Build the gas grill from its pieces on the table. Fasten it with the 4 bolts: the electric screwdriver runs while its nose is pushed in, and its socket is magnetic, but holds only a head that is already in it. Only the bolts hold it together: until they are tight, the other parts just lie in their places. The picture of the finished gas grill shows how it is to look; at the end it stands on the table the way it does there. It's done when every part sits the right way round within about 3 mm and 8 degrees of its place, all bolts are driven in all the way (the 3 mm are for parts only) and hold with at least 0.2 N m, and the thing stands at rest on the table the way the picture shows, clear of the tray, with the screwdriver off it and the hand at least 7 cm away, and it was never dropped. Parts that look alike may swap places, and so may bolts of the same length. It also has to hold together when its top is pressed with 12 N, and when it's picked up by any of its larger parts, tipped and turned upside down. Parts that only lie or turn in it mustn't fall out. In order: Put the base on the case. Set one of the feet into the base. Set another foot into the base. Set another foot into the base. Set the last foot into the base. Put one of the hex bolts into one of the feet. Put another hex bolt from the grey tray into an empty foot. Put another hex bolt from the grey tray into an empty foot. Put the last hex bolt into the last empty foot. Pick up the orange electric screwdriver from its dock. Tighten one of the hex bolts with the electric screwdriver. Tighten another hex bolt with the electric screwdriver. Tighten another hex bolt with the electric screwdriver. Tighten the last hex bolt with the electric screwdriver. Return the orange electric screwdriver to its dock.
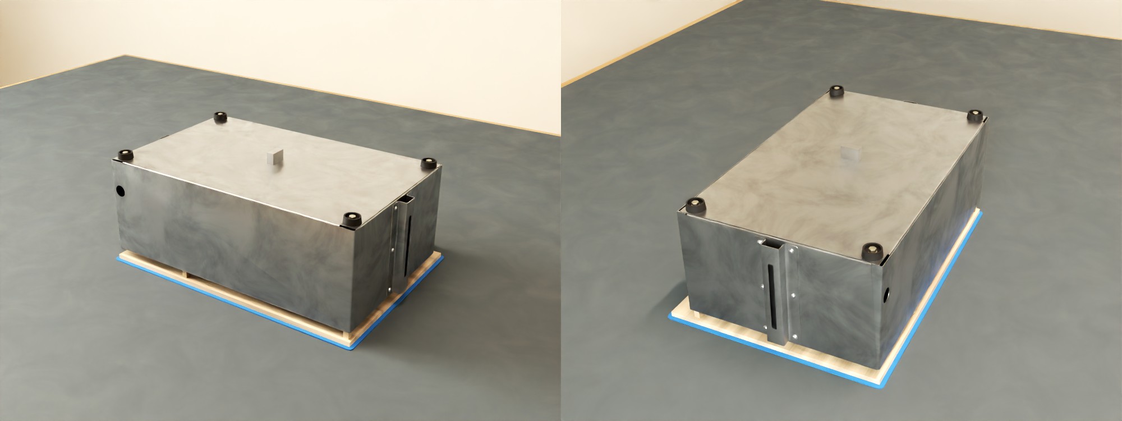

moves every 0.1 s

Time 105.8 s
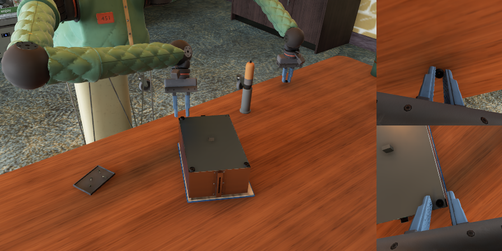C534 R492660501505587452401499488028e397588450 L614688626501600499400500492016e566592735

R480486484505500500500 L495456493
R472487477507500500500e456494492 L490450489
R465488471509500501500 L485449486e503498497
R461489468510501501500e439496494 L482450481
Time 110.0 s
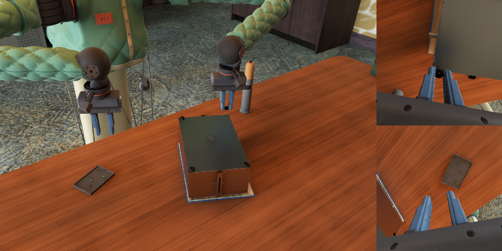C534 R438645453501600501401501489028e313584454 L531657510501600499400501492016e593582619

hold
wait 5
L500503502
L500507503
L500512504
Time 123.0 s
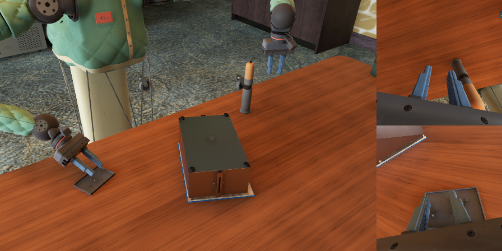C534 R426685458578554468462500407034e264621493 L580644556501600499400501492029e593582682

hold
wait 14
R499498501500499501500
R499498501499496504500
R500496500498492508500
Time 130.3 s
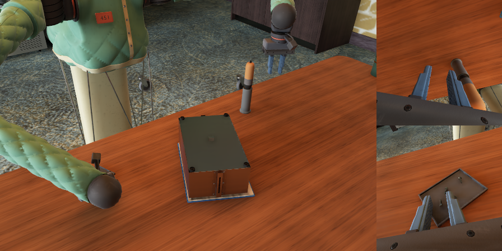C534 R422688452454553571583498556026e338604448 L580644556501600499400501492029e592582682

R500505501500500500497
R500502500
R499501500500500500497
hold
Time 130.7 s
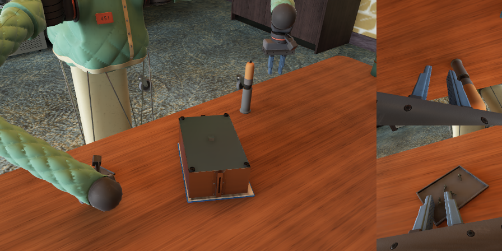C534 R423690452454552571583498556020e339605448 L580644556501600499400501492029e592582682

R498499501500500499497
hold
R499499500500500500496
hold
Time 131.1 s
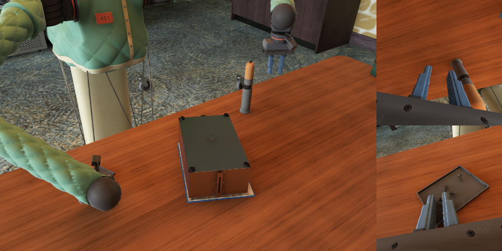C534 R422690452454553571583497556013e338605448 L580644556501600499400501492029e592582682

hold
R499500500
R500500500
R500500500
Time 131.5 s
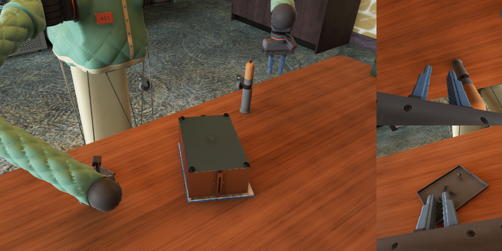C534 R423690452454553571583497556013e339605448 L580644556501600499400501492029e592582682

hold
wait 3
R498500500500500500495
hold
R499500501499500499495
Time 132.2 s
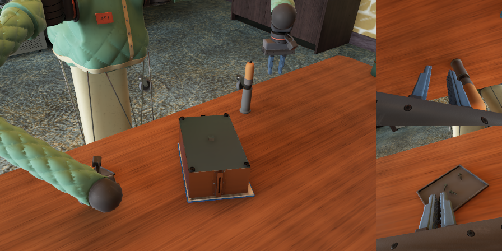C534 R423690452454552572583498556007e339605448 L580644556501600499400501492029e592582682

R499500501499500499497
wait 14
R499499501
R499497501
R502490500499500499500e507495498
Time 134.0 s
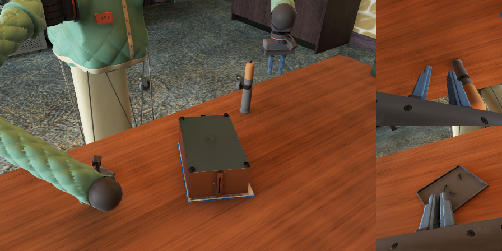C534 R423690452454553571583498556006e339605448 L580644556501600499400501492029e592582682

R508482498496501499500
R519476496492502498500
R530474496489502496500
R539472494487503495500
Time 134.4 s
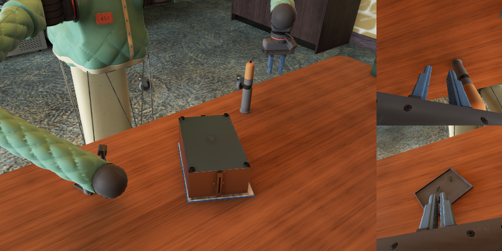C534 R431682451457561566584500554006e341599447 L580644556501600499400501492029e592582682

R542474492486503495500e525484495
R544476492485504494500 Le502499493
R546477493485504494500e528485496
R547476492484504493500 Le501496493
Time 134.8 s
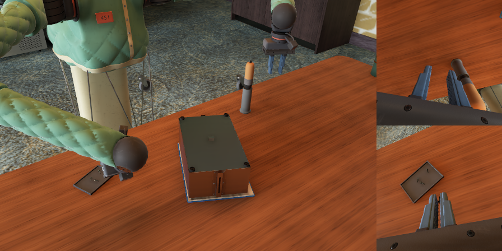C534 R450671448466577554587504549006e349590446 L581644556501600499400501492029e592582682

R547478491485505493500
R550474489485505493500e534484498
R549480491485505493500 Le502500493
R552482492484505493500
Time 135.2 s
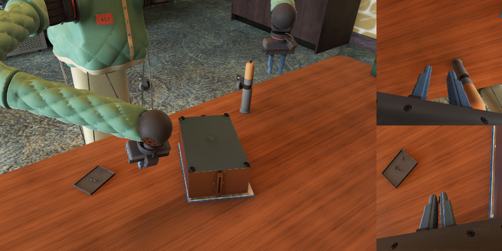C534 R469664444476589539590506543006e360584445 L580644556501600499400501492029e592581682

R550485492485505493500
R551484492485505492500
R548487492486505491500e535491502
R543491493487505492500 Le502500493
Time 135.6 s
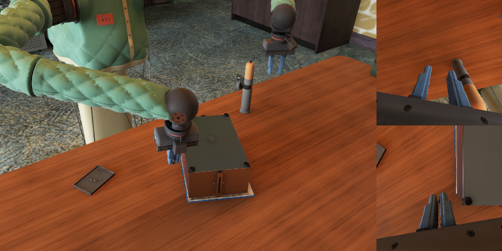C534 R493657441489598518594504534006e373579446 L581644556501600499400501492029e592581682

R537496494488504493500
R525503496491503495500
R514503497495502496500
R504502497498501498500
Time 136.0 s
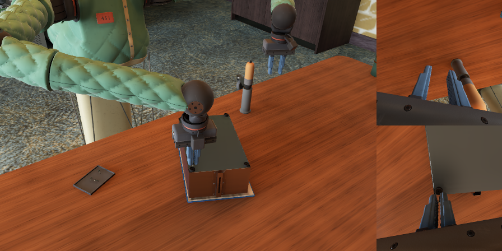C534 R506657439497600506596501529006e380577447 L581644556501600499400501492029e592582682

hold
hold
hold
hold
hold
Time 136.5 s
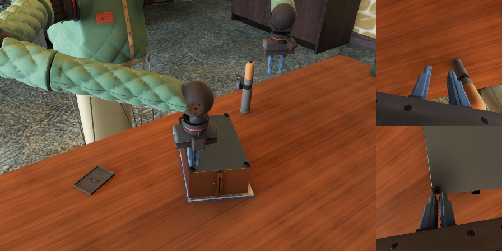C534 R506658439498600506596500529006e381578447 L580644556501600499400501492029e592582682

hold
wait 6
R498500501
R497502502
R496504503
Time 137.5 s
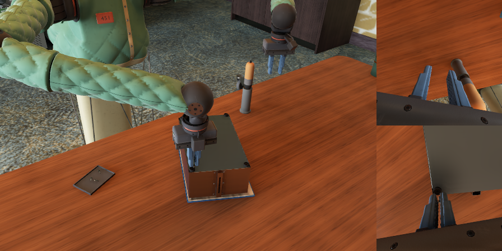C534 R506658439498600506596500528006e380578447 L580644556501600499400501492029e592582682

R497504503
R497504503
R498503503
R498502502
